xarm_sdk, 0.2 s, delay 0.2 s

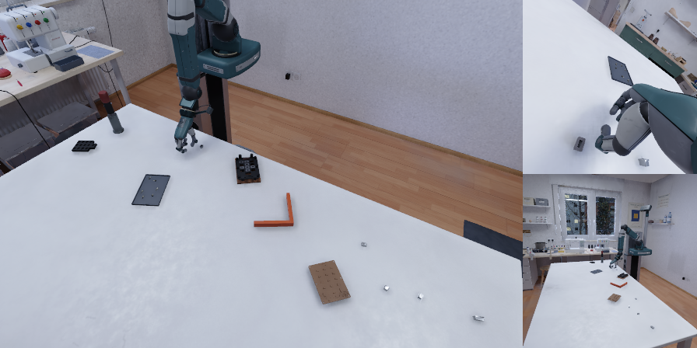R 147 -430 13, 15 -1 -99, -4 -100 0, 14, tips 18 27 107, 17 67 108, 6 43 74. Base. Camera 847 -1065 780, -34 62 -71, 87 50 2
arm.set_servo_cartesian([147.2, -430.4, 13.3, 180.0, -8.5, -2.5])
arm.set_gripper_position(121)
arm.move_thumb(17.6, 26.6, 106.5)
arm.move_index(17.3, 67.3, 107.9)
arm.move_middle(6.1, 43.2, 73.9)
base.move(0.0, 0.0, 0.0)

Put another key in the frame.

arm.set_servo_cartesian([169.4, -378.8, 13.8, 180.2, -7.2, 3.6])
arm.set_gripper_position(120)
arm.move_thumb(17.1, 26.1, 106.7)
arm.move_index(17.3, 67.6, 107.9)
arm.move_middle(6.1, 43.2, 74.0)
